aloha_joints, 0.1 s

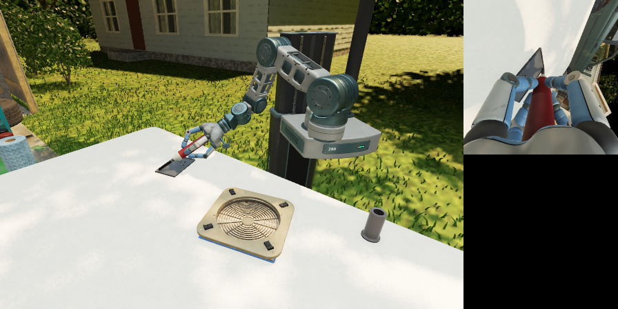R joints 27 125 60 106 -56 -8 -40, -30 -515 71, 14 -86 -50, -39 -51 77, 26, tips 0 -20 156, 24 0 156, 0 25 156, -23 0 157. Torso joints 584. Base. Camera 879 -498 523, -87 15 -47, 18 98 0
[0.477, 2.175, 1.041, 1.845, -0.984, -0.147, -0.702, 0.16, 0.000, -0.020, 0.156, 0.024, 0.000, 0.156, 0.000, 0.025, 0.156, -0.023, 0.000, 0.157, 0.584, 0.000, 0.000, 0.000]

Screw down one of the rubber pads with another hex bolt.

[0.357, 2.261, 1.072, 1.756, -0.971, -0.154, -1.096, 0.07, 0.001, 0.001, 0.144, -0.013, -0.002, 0.131, 0.004, -0.010, 0.133, 0.017, -0.002, 0.127, 0.584, 0.000, 0.000, 0.000]
